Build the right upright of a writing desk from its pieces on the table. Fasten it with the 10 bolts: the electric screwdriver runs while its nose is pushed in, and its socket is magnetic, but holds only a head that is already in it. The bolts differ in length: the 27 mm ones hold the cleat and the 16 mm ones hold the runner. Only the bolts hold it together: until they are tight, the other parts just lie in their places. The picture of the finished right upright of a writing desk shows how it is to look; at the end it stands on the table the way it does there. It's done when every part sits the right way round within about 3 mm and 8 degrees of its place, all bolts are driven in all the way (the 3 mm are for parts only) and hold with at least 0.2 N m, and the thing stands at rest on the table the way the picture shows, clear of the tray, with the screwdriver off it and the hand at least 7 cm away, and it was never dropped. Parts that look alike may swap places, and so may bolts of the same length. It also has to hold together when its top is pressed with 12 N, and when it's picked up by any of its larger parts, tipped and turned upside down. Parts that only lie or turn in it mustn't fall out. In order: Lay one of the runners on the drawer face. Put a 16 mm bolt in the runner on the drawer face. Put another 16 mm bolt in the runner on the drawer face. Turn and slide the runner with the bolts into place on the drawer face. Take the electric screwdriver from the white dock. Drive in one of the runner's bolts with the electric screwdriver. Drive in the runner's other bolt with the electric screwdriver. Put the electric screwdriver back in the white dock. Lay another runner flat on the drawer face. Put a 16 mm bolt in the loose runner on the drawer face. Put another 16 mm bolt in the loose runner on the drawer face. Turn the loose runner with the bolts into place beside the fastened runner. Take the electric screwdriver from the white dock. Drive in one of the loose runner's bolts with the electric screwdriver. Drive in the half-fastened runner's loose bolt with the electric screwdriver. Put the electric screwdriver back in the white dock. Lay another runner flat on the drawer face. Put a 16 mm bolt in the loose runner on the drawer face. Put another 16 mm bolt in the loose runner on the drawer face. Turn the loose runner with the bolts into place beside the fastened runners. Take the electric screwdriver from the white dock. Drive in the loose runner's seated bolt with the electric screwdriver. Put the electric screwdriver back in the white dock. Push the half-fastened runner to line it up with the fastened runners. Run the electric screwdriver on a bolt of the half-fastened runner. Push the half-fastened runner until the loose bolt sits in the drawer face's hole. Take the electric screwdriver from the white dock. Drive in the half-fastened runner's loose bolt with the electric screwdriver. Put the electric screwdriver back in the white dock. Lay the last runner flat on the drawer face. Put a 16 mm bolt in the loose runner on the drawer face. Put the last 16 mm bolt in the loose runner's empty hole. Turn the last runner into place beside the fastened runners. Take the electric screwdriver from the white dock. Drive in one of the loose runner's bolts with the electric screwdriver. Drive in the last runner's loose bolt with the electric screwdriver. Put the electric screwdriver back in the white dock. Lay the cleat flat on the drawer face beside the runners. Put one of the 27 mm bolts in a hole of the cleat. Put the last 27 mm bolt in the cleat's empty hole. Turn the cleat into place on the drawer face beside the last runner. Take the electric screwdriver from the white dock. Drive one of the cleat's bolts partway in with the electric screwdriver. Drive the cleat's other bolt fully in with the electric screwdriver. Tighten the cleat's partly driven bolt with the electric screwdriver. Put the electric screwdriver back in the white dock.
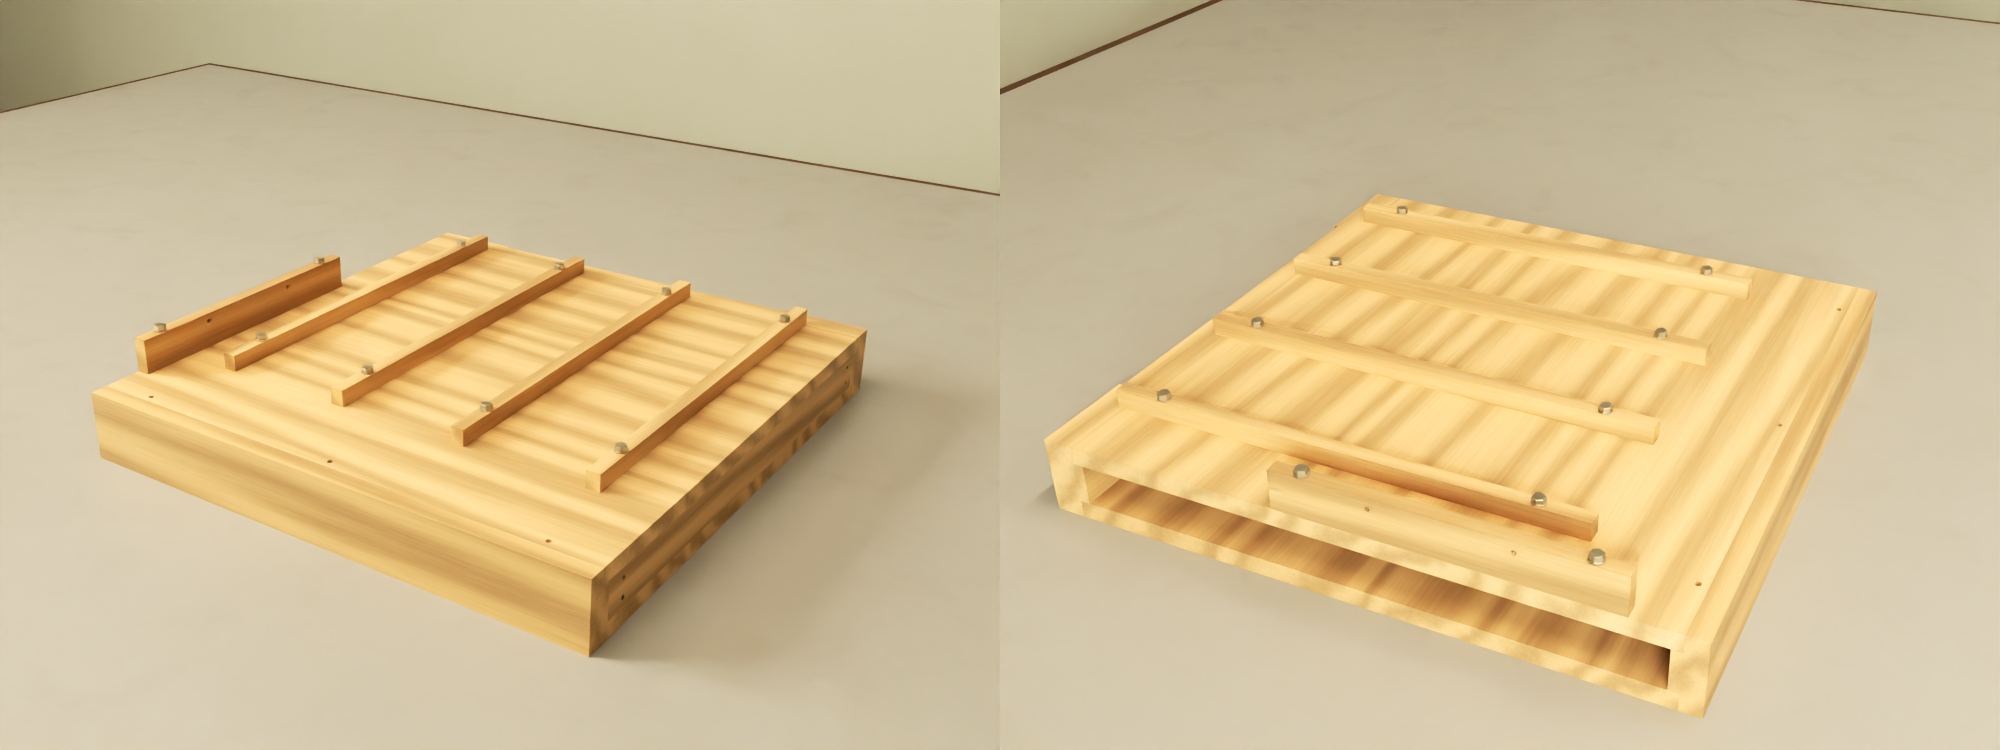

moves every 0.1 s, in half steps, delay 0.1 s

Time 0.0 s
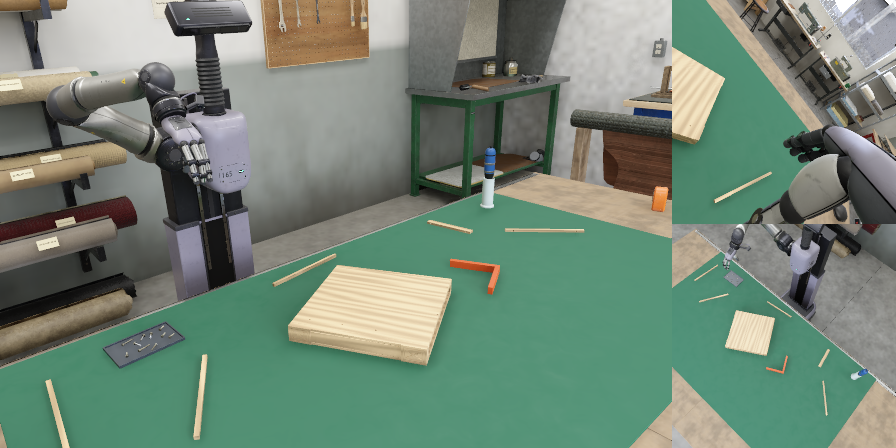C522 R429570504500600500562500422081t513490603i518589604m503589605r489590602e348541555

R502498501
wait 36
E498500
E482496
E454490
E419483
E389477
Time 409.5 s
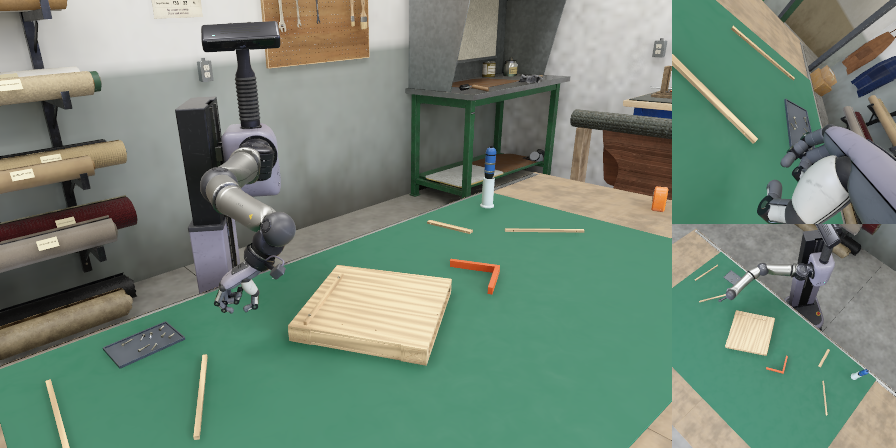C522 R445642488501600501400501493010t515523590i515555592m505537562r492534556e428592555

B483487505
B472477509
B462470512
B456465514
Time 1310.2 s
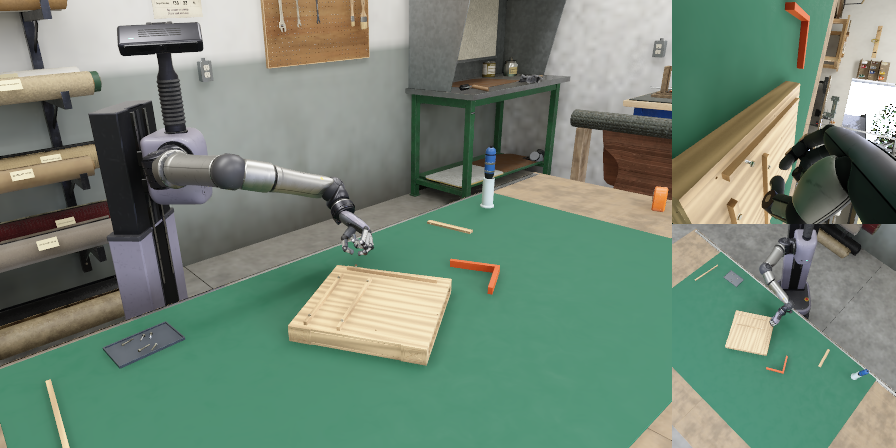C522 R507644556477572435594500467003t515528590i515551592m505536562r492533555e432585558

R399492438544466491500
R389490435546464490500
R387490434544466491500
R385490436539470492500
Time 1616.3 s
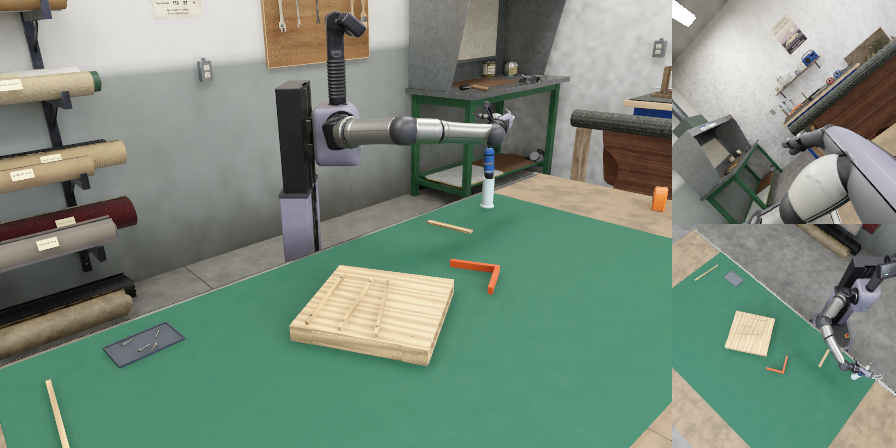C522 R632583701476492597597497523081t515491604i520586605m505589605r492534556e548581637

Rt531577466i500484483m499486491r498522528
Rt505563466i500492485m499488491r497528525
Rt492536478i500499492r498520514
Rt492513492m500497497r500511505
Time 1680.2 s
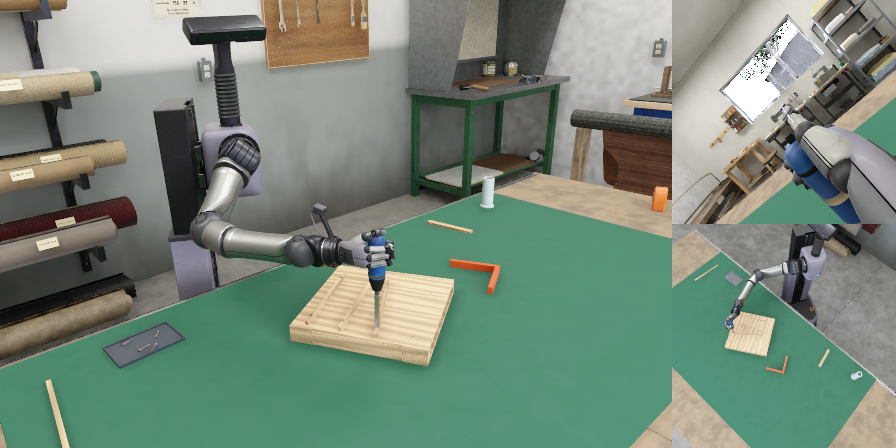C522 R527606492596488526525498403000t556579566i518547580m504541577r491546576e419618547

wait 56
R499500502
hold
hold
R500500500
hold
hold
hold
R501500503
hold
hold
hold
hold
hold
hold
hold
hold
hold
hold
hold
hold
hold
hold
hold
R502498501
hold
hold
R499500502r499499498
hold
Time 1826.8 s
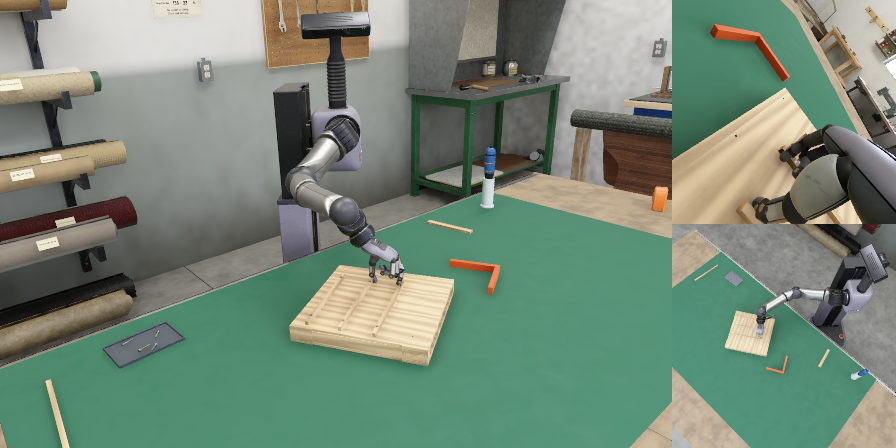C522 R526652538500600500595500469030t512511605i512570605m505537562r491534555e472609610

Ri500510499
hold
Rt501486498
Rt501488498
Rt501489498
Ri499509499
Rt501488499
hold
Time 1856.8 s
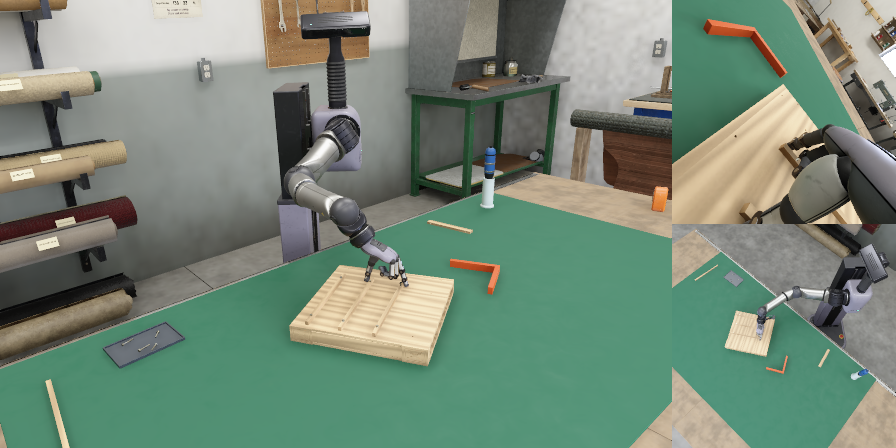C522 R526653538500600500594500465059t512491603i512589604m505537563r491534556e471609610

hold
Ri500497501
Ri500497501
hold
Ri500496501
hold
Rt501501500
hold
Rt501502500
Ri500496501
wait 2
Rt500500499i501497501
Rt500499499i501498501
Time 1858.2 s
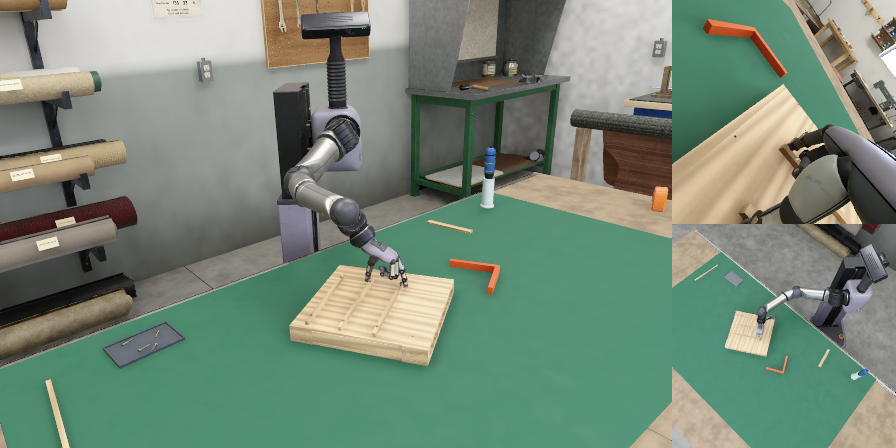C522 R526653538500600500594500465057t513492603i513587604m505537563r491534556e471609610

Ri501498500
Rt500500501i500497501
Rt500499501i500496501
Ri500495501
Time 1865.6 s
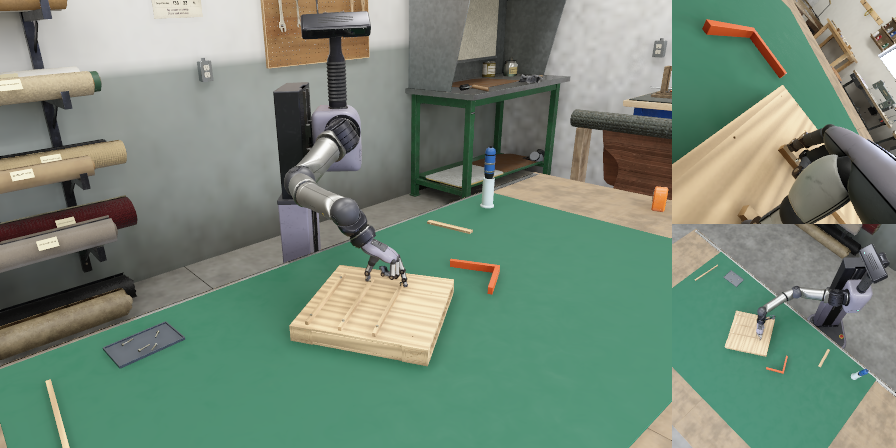C522 R526653538500600500594500465056t513492602i513585605m505537563r491534556e471609610

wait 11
Rt500507502i501486503
Rt500506502
hold
Rt500504500
hold
Ri500486502
hold
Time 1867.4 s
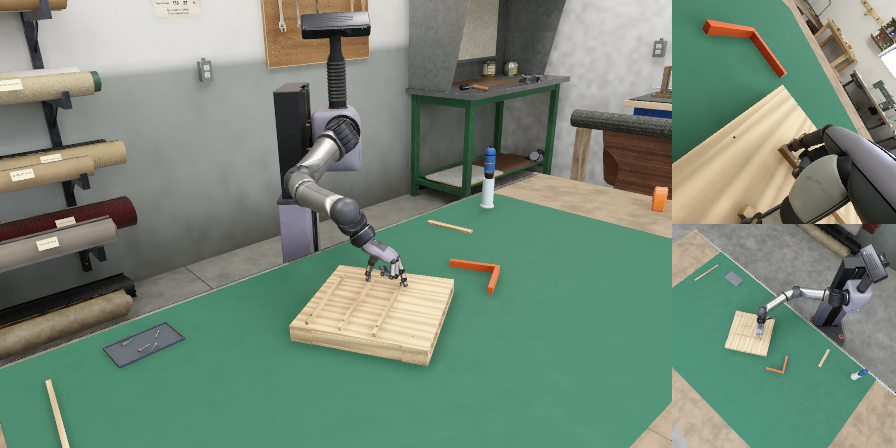C522 R526652538500600500593500464056t513493603i513586605m505537563r491534556e471609610

hold
hold
hold
hold
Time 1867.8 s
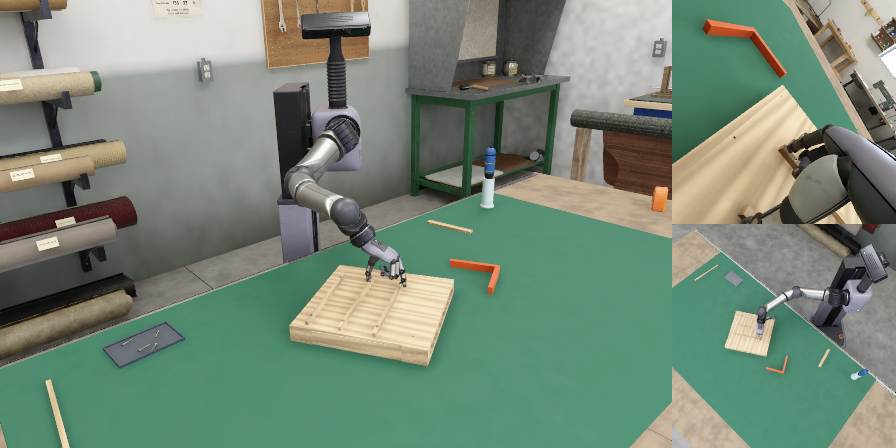C522 R526653538500600500594500465053t513494603i513582605m505537563r491534556e471609610

hold
hold
hold
hold
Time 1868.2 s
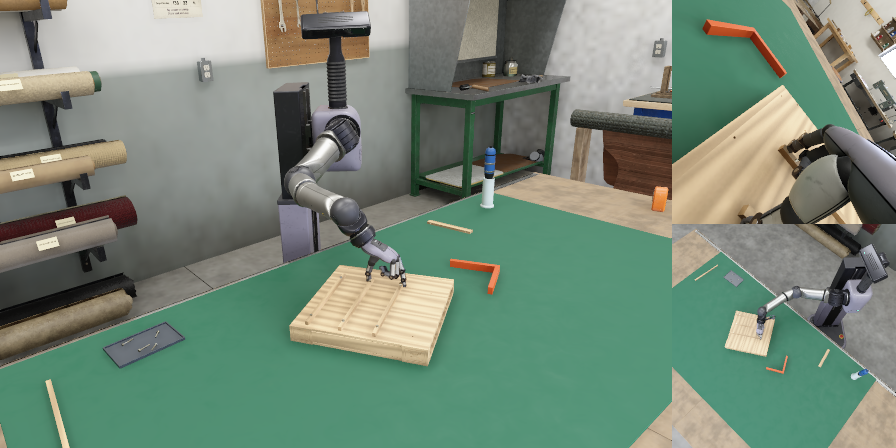C522 R526653538500600500594500465053t513494603i513582605m505537563r491534556e471609610

Ri500489502
hold
Rt501502500
hold
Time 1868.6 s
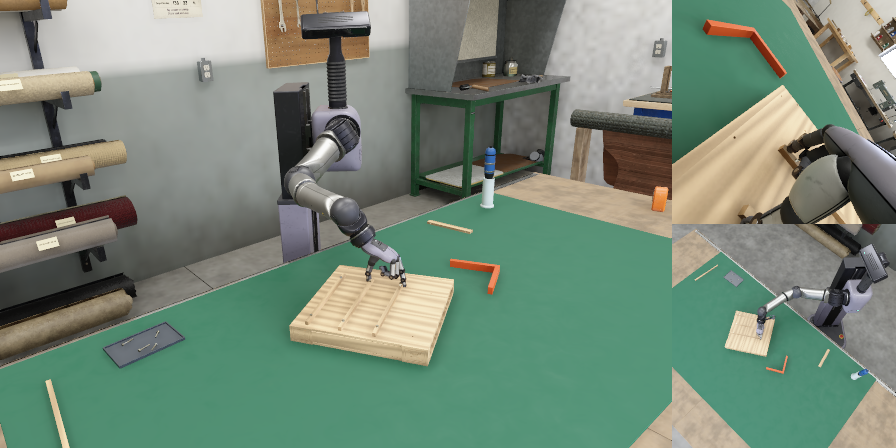C522 R526653538500600500594500465053t513494603i513582606m505537563r491534556e471609610

hold
hold
Rt502502501
hold
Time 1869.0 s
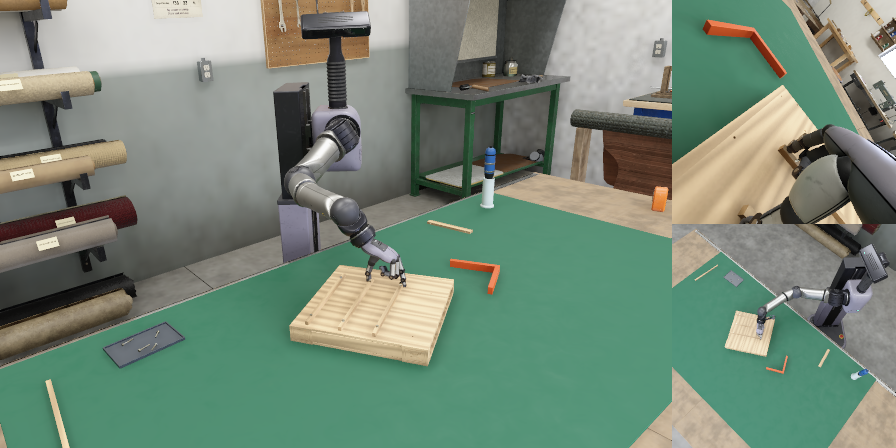C522 R526653538500600500594500465053t514494603i513582606m505537563r491534556e471609610

hold
Rt502503500
hold
hold
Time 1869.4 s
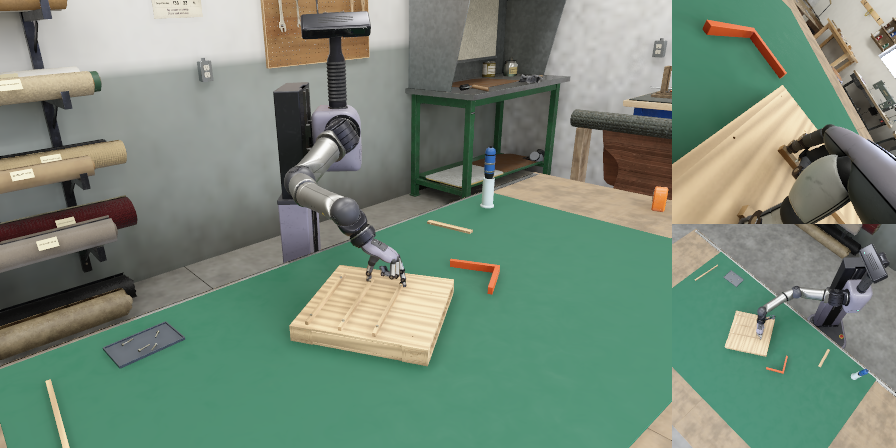C522 R526652538500600500594500465053t515494603i513582606m505537563r491534556e471609610

Rt502503501
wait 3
Rt501503500
hold
hold
Rt502503501
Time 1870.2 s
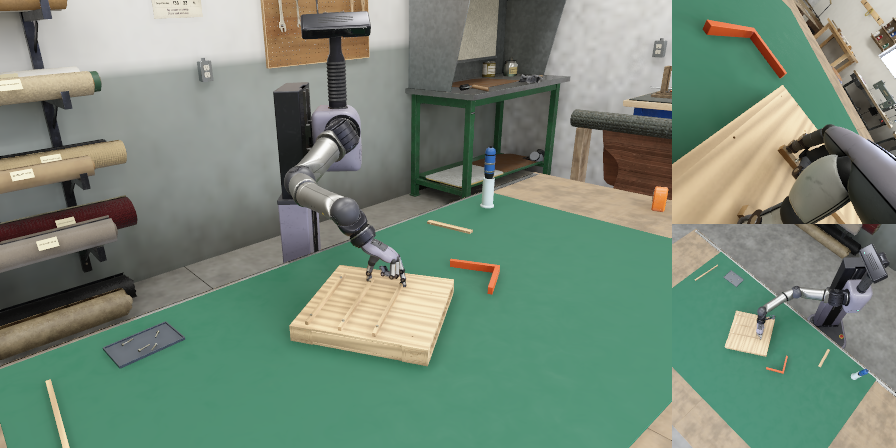C522 R526652538500600500594500465053t515494603i513582606m505537563r491534556e471609610

hold
Rt501503501
Rt501503500
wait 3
Rt502503501
Rt501503501
hold
hold
Rt500503500
hold
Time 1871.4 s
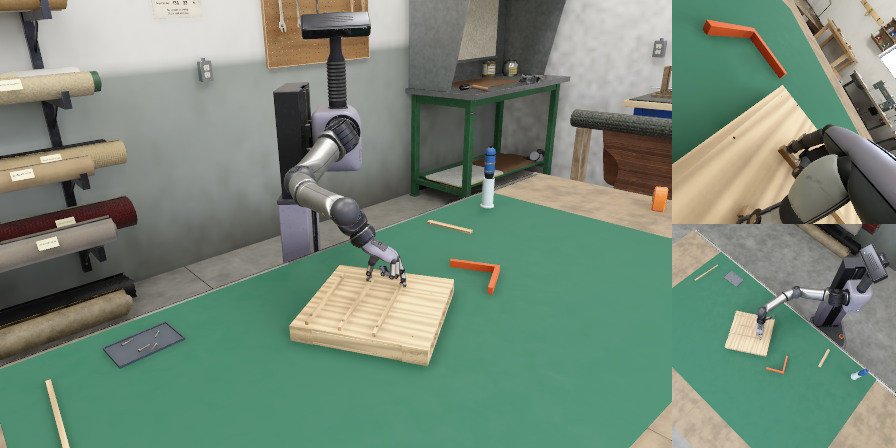C522 R526652538500600500594500465053t516494603i513582606m505537563r491534556e471609610

hold
Rt501503500
Rt501502500
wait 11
Rt500504501i500487502
Rt501500500i500492501
Ri500493501
hold
hold
Rt502501500
hold
Rt501501500i501493501
Rt501501500
hold
Ri500492501
hold
hold
Rt500501500i500492502
hold
hold
hold
hold
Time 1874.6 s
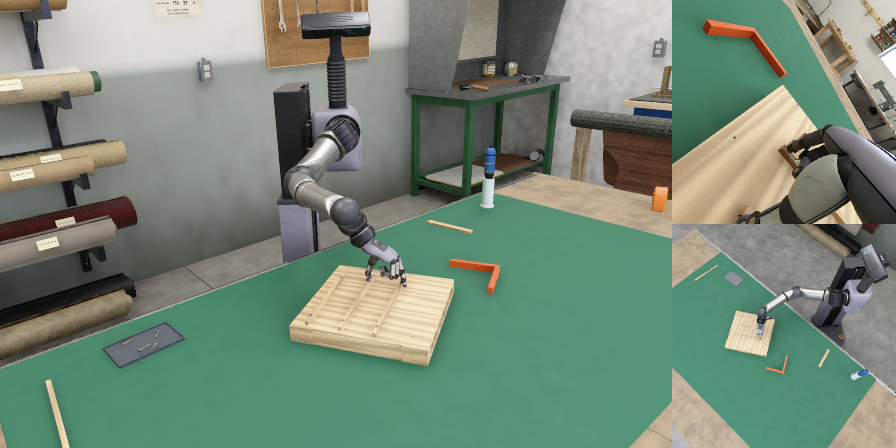C522 R526653538500600500594500465054t517493603i513583605m505537563r491534556e471609610

hold
hold
Rt500501500
Ri501493501
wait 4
Ri500492502
Rt499501501
hold
Rt499501500i500492501
hold
Ri500493501
Rt500501500
Rt501501500
Rt500501500
hold
Ri500492501
hold
hold
hold
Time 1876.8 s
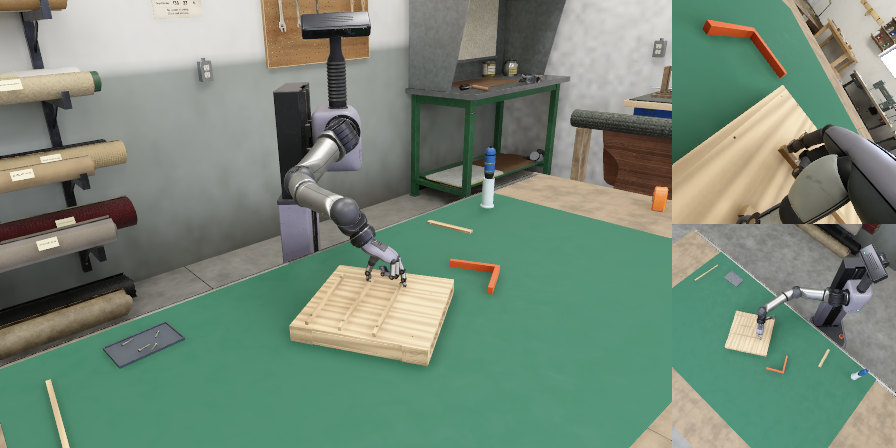C522 R526653538500600500594500465054t516493603i513582605m505537563r491534556e471609610

hold
hold
hold
hold
hold
hold
Ri501492502
hold
hold
hold
hold
hold
Ri500492501
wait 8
Rt499501501
hold
hold
hold
Rt499501500
Rt499501499
Rt500500499
Rt501501500
Rt502501501
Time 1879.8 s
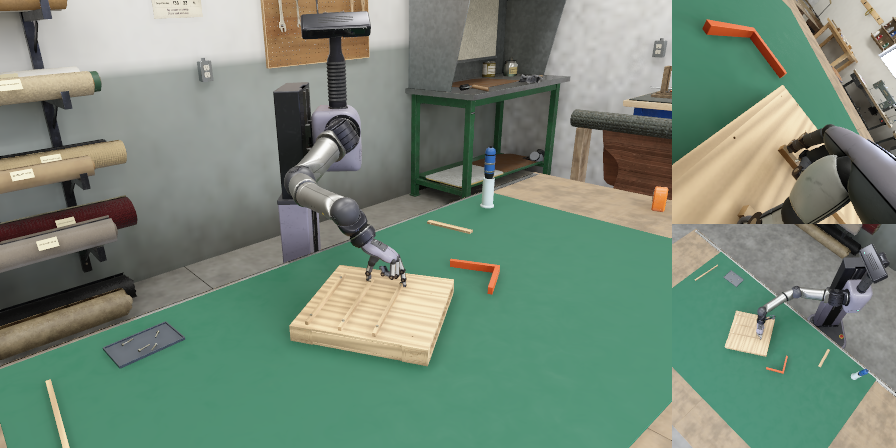C522 R526653538500600500594500465054t516493602i513582605m505537563r491534556e471609610

hold
hold
Rt500502500
Rt499501499
Rt500500499
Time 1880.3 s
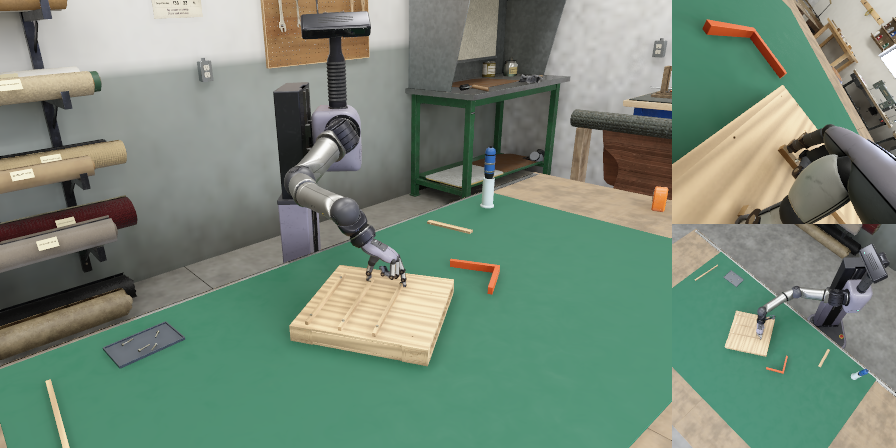C522 R526653538500600500594500465054t517493603i513582605m505537563r491534556e471609610

Rt501500500
Rt501501501
Rt501502501
Rt500502501
Rt499502500
Rt499501500
hold
Rt500501500
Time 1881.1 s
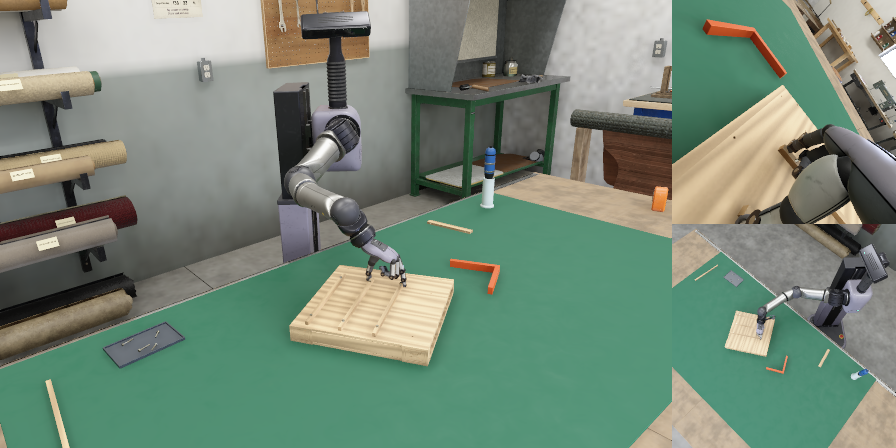C522 R526653538500600500594500465054t517493603i513582605m505537563r491534556e471609610

hold
hold
hold
hold
hold
Rt500504501i500488502
hold
Rt499504501
Rt498504501i500489502
hold
Rt498503500
hold
hold
Rt499504501
hold
Rt498504501
Rt498504500
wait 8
Rt498503501
hold
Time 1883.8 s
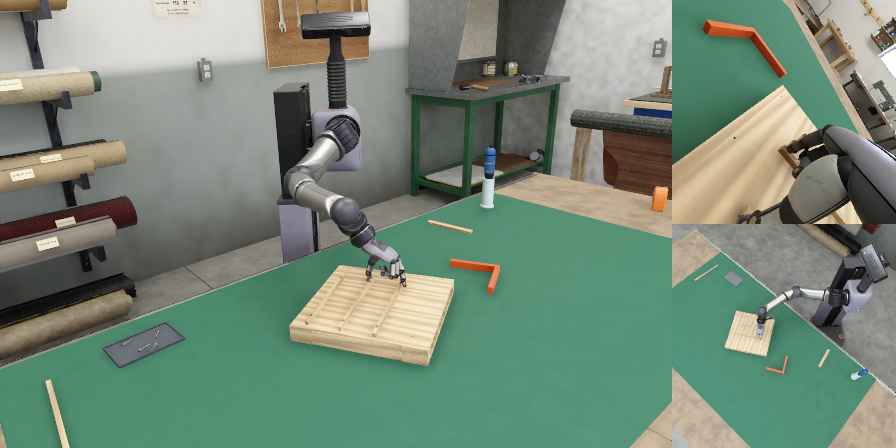C522 R526652538500600500593500465054t516493603i513582606m505537563r491534556e471609610

Rt498503501
Rt498504500
hold
hold
Rt498504501i501489502
hold
hold
hold
Rt498504500
hold
hold
Rt498504501
hold
hold
Rt498504500
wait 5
Rt499503500
hold
hold
Ri500488502
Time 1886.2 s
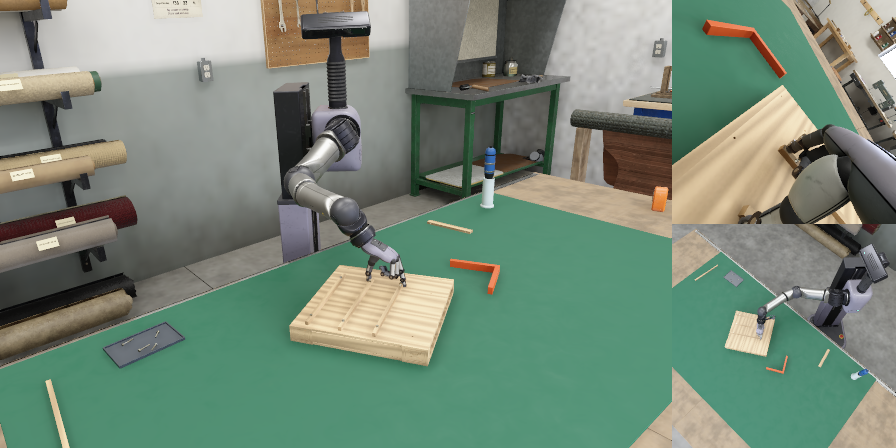C522 R526652538500600500593500464053t515494603i513583606m505537563r491534556e471609610

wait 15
Rt498502500i500490501
Rt499500500i500493501
hold
hold
hold
hold
hold
Ri501493501
hold
Rt500500499
hold
Rt500501500
Rt501501501i500492502
hold
Rt501501500
hold
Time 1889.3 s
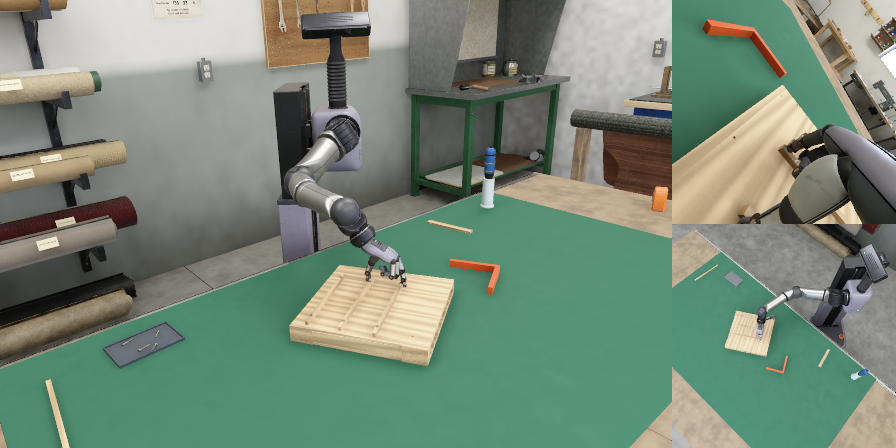C522 R526652538500600500594500465054t516493603i513583606m505537563r491534556e471609610

Rt500501500i500492501
Rt501501500
Ri500493501
hold
hold
hold
hold
hold
Ri500492501
hold
hold
hold
Rt500501500
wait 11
Ri501492502
hold
hold
hold
hold
Ri500492501
hold
hold
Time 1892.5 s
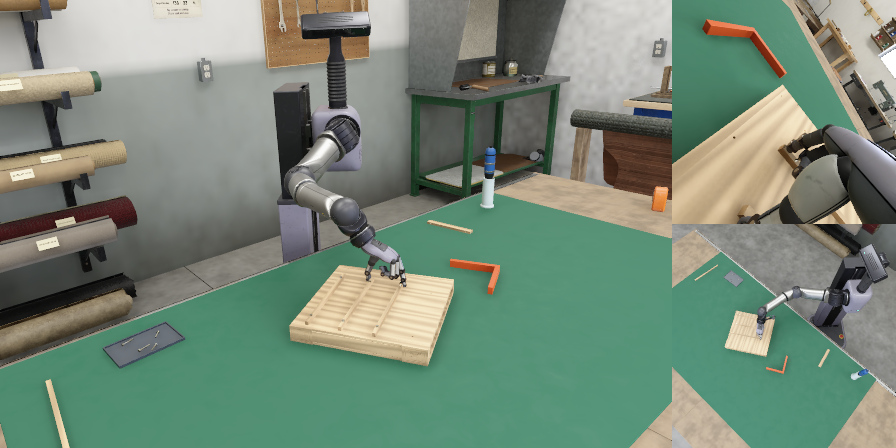C522 R526653538500600500594500465054t516493602i513582605m505537563r491534556e471609610

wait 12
Ri499492501
hold
hold
hold
hold
hold
hold
Ri500492501
hold
Ri501492502
hold
hold
hold
hold
hold
Ri500492501
hold
Ri500493501
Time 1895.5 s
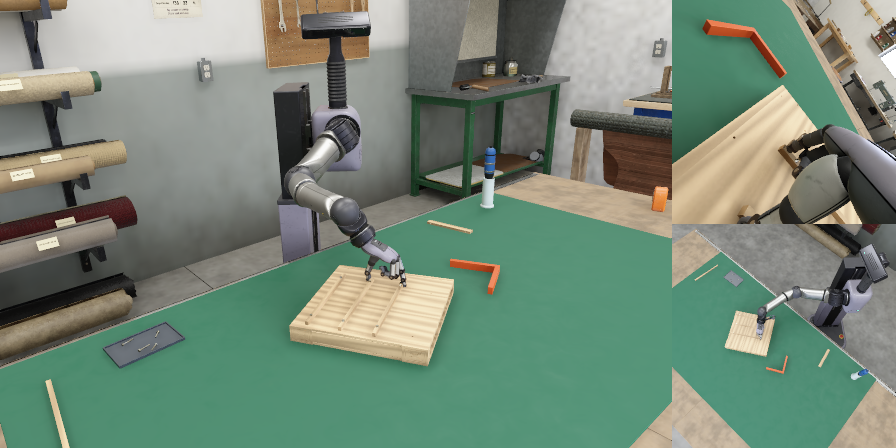C522 R526653538500600500594500465054t516493602i513582605m505537563r491534556e471609610

hold
Ri500492501
hold
hold
hold
Ri500492502
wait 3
Rt499505502i500488502
hold
Rt499506502
hold
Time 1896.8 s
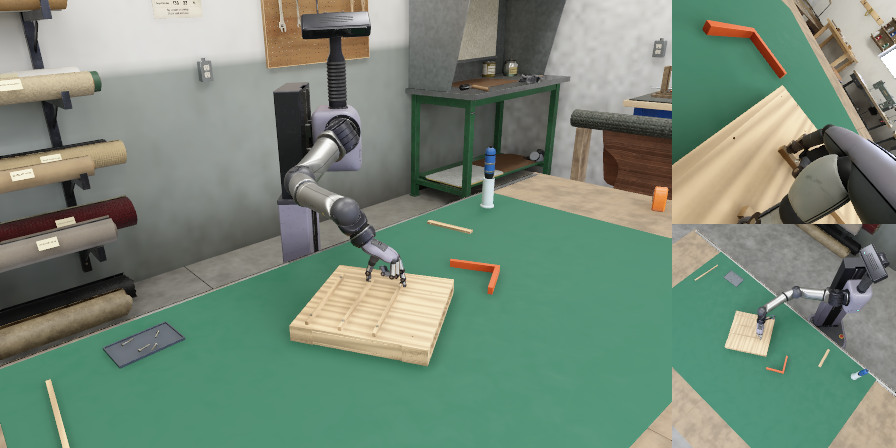C522 R526652538500600500594500465054t515493603i513582606m505537563r491534556e471609610

hold
R498500502t500505501
Rt499504501
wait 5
Ri501489502
Rt499505501
hold
Rt498505501
Ri500490502
hold
hold
Ri500490502
Ri500491502
hold
Ri500492502
hold
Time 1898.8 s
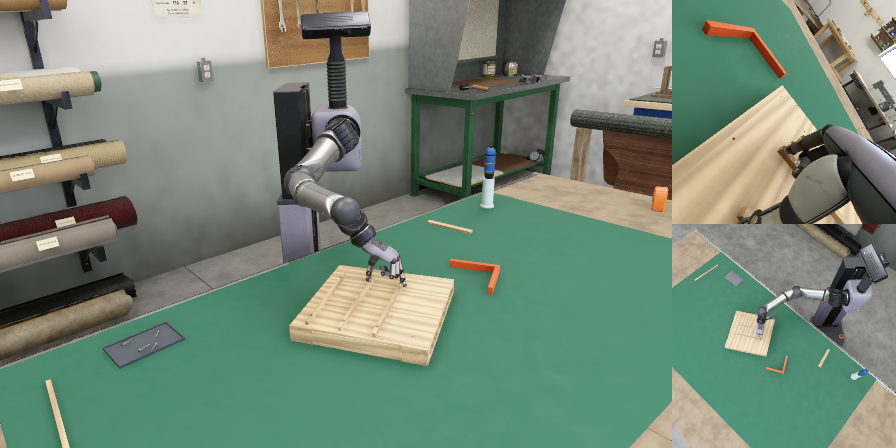C522 R526652538500600500594500465054t514493603i513582606m505537563r491534556e471608610

Ri500493502
Rt498505500i500494501
Rt499501499i501499500
Ri501500500
Rt499501500i501500500
Rt499501500i500500499
Rt500501500i500500499
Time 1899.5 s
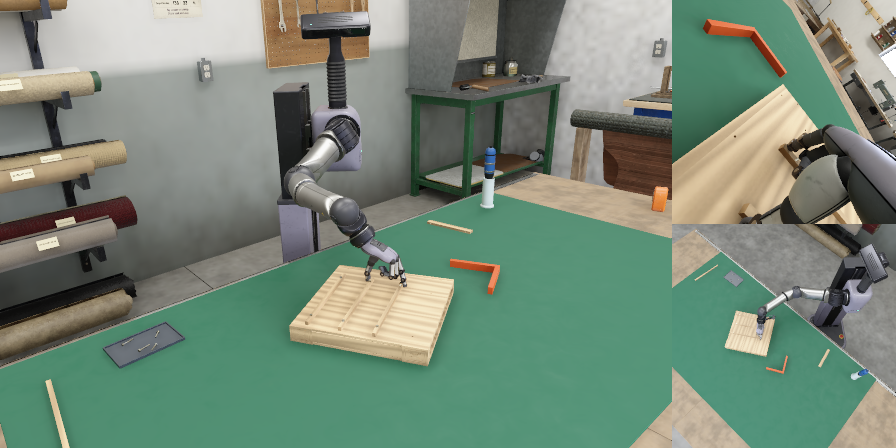C522 R526653538500600500593500464055t514493603i513585605m505537563r491534556e471609610

Ri499501499
hold
Rt501501500i500499500
Ri500501500
Ri500503500
hold
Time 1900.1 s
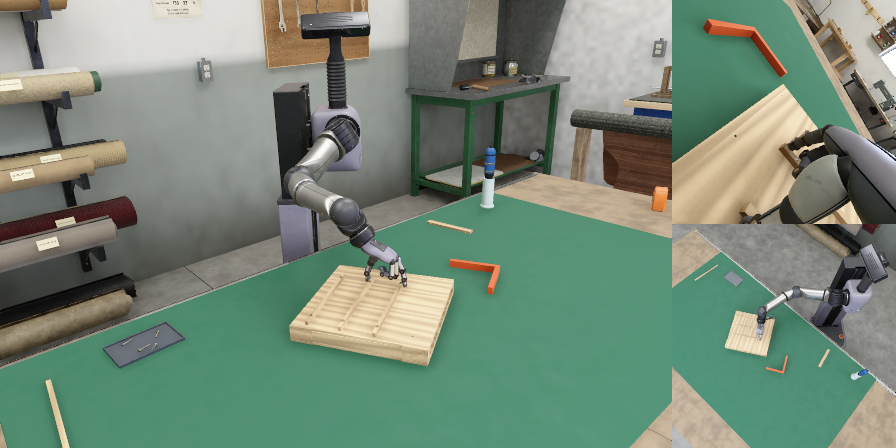C522 R526653538500600500593500465055t514494603i513587604m505537563r491534556e471609610

hold
hold
hold
hold
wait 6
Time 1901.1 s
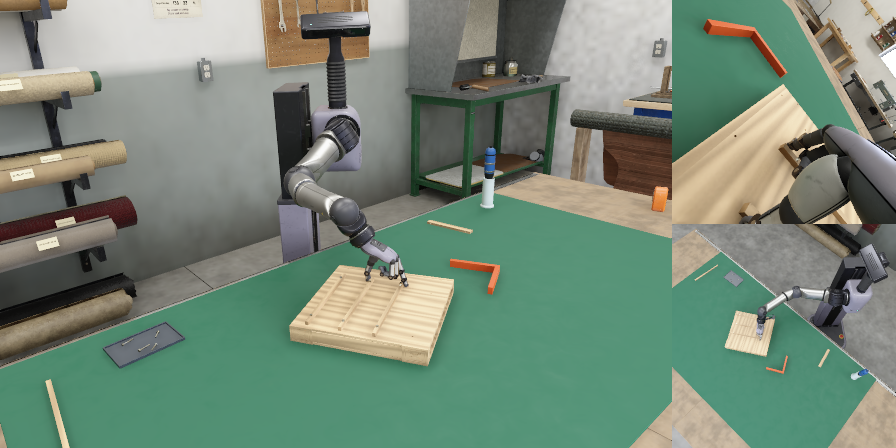C522 R526653538500600500594500465056t514494602i513589604m505537563r491534556e471609610

hold
hold
hold
hold
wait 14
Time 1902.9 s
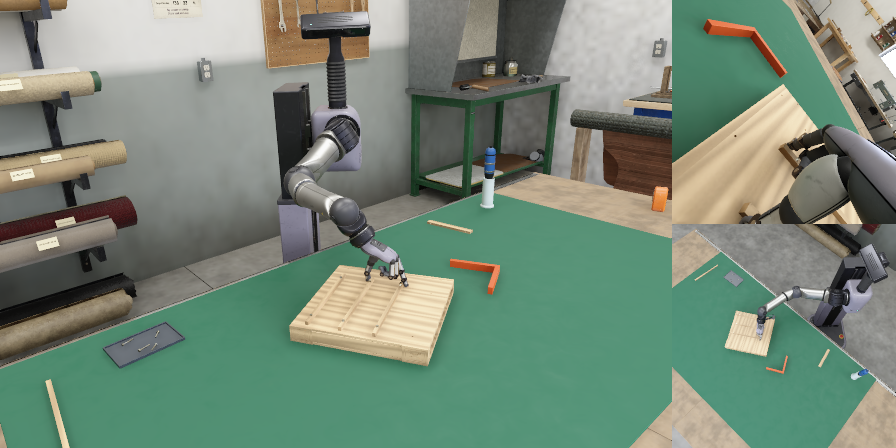C522 R526653538500600500594500465056t514494602i513589604m505537563r491534556e471609610

Rt500500501
hold
Rt500501500
hold
hold
hold
hold
hold
hold
hold
hold
hold
Rt499501500
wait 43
Rt499506503i500495502
Rt498506503
hold
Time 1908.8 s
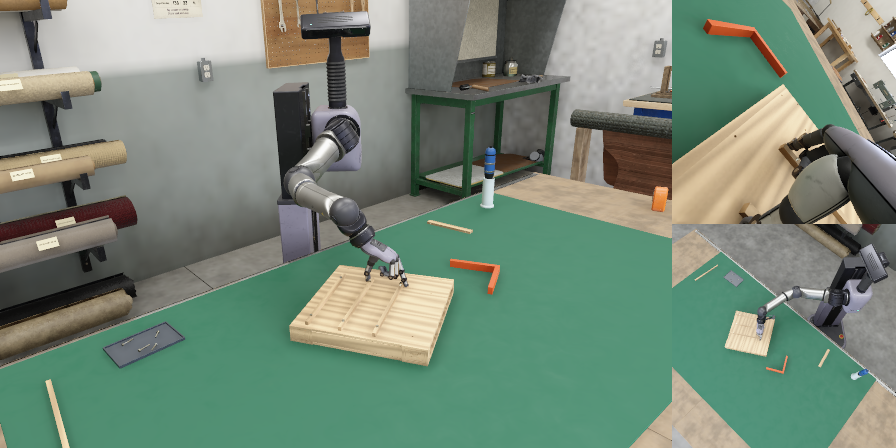C522 R526653538500600500593500465056t514494603i513589604m505537563r491534556e471609610

Ri500495501
Rt499506501
Ri500494502
hold
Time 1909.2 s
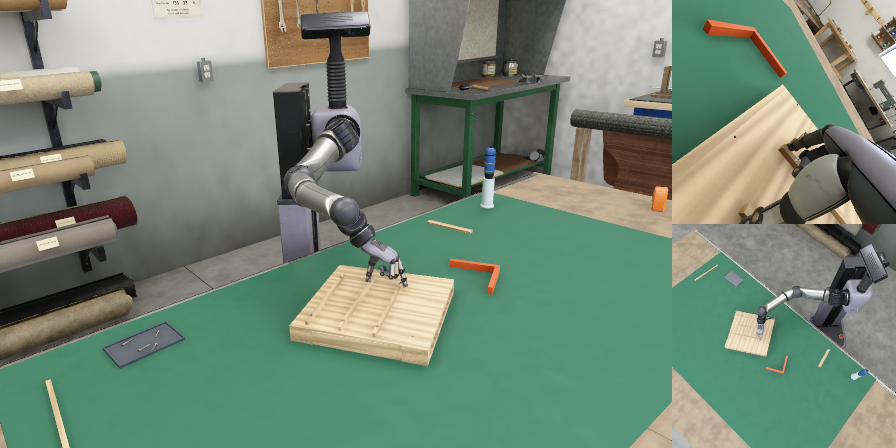C522 R526652538500600500593500464055t513494604i513587604m505537563r491534556e471608610

Ri500493502
hold
Rt498505501i500492502
hold
Rt498505500i500492501
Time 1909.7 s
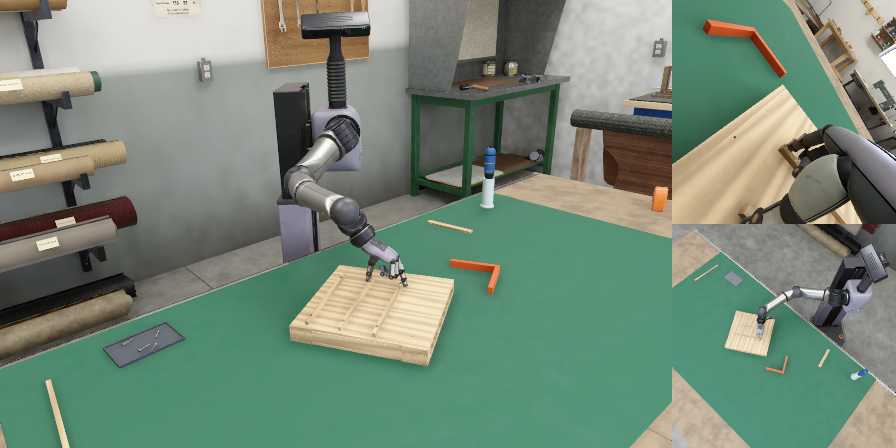C522 R526652538500600500593500464055t513494604i513586605m505537563r491534556e471608610

Ri500491502
Rt499502499i500496501
Rt499500499i500498501
Ri500498501
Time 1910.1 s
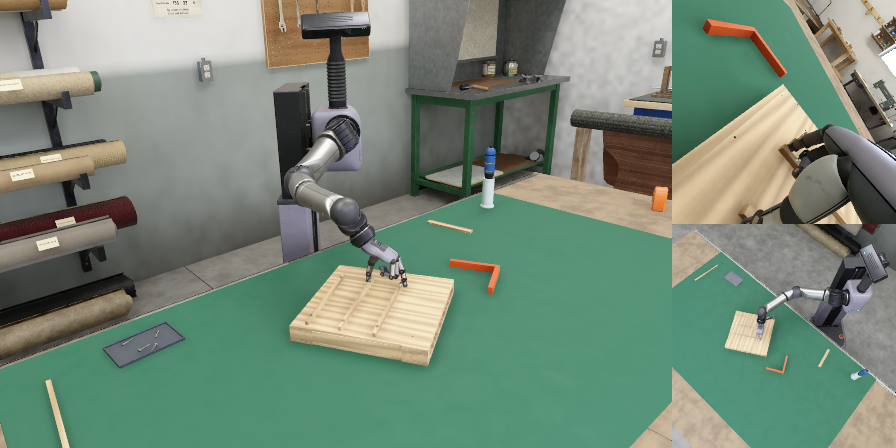C522 R526653538500600500593500464055t513494604i513586605m505537563r491534556e471609610

Rt500500499
Ri500497501
Ri500498501
hold
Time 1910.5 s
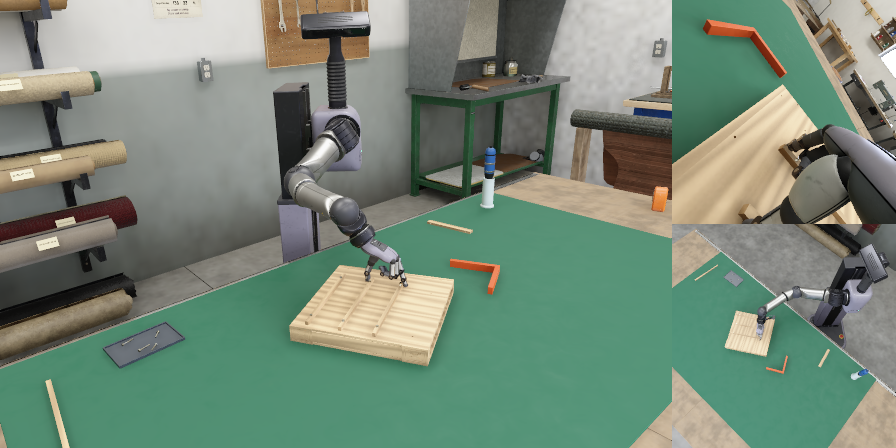C522 R526653538500600500594500465056t512493602i513587604m505537563r491534556e471609610

hold
Rt501501500i500499500
hold
hold
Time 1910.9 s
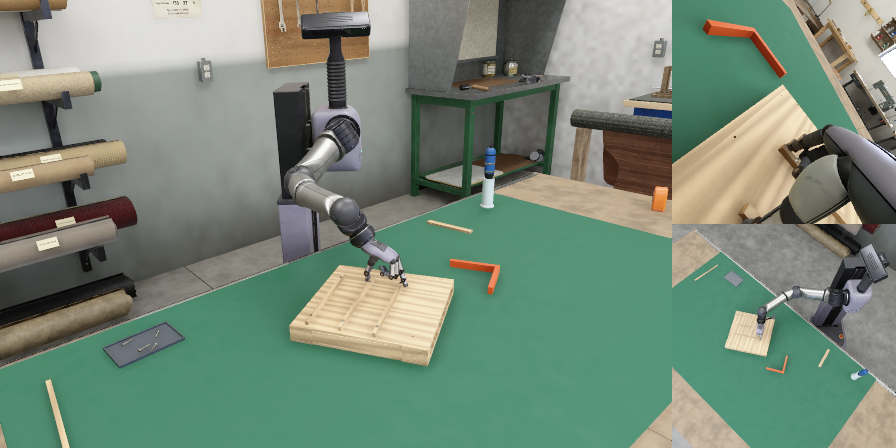C522 R526653538500600500594500465056t513493602i513587604m505537563r491534556e471609610

hold
Ri501500500
Rt501500501i500501500
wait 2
Rt500499501
Rt499497501
hold
Ri500500499
hold
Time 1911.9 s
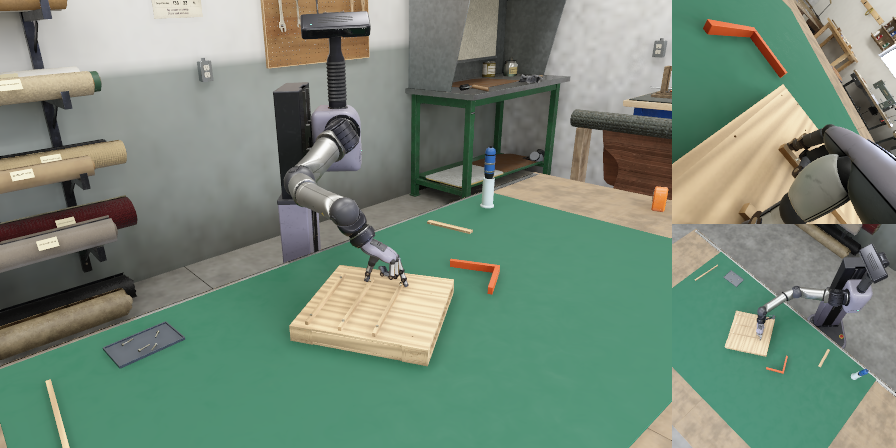C522 R526653538500600500593500465060t513490603i513589604m505537563r491534556e471609610

hold
hold
hold
Ri500502499
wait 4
Ri500503499
hold
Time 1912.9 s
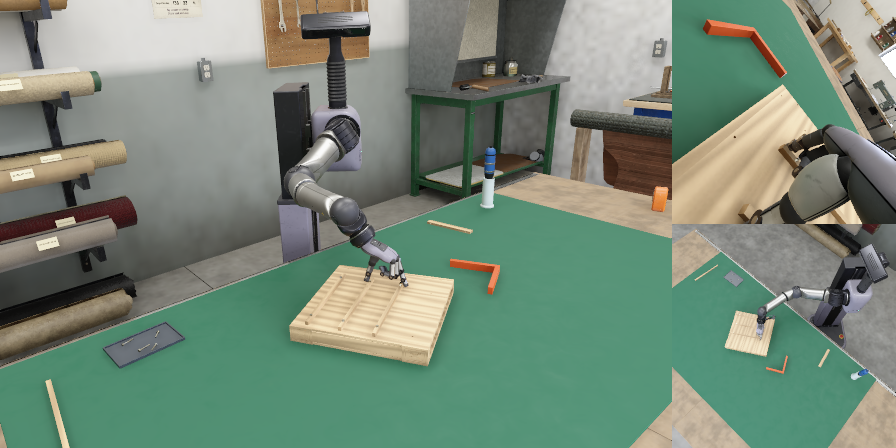C522 R526653538500600500594500465060t513490603i513588604m505537563r491534556e471609610

hold
Ri500501500
Ri500499500
hold
hold
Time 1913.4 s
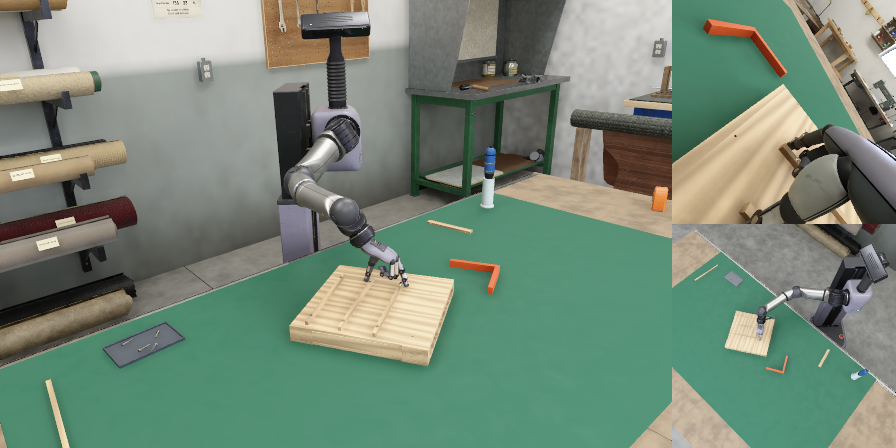C522 R526653538500600500593500465061t513490603i513589603m505537563r491534556e471609610

hold
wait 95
R502494502
R502484502
R500470502
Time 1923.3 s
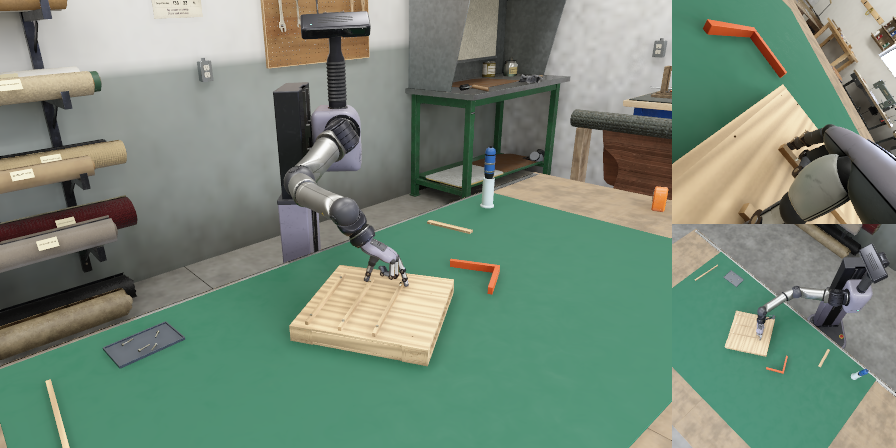C522 R526652538500600500593500465061t513490603i513589603m505537563r491534556e471609610

R500458502
R500456504
R500466504e500498498
hold
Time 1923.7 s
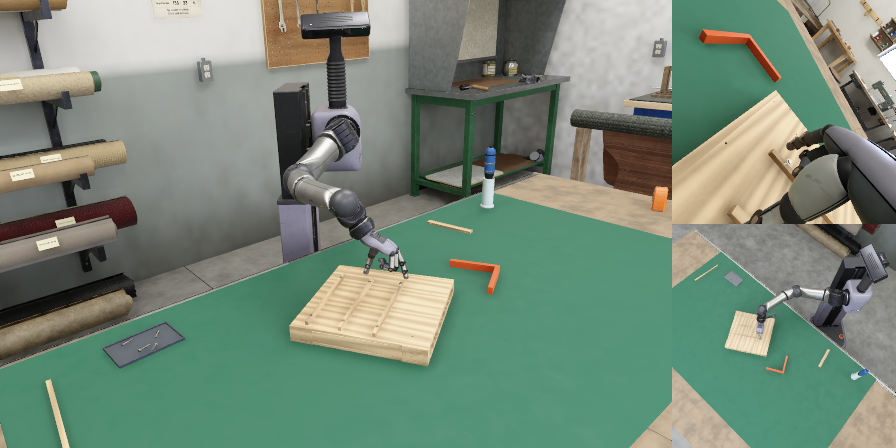C522 R526647538500600500594500465061t513490603i513589603m505537563r491534556e471607610

R502492502
hold
hold
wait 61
E509501
